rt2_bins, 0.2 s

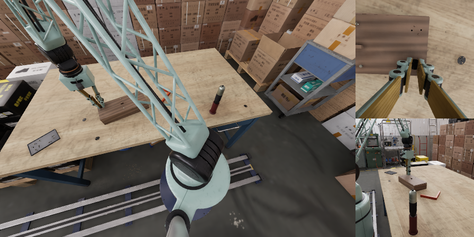R 717 -38 85, 1 -1 -100, 60 80 0, 13. Base. Camera 17 148 668, 29 -49 -82, -86 -51 0

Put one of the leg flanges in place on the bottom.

0 128 128 128 128 128 129 214 128 128 128
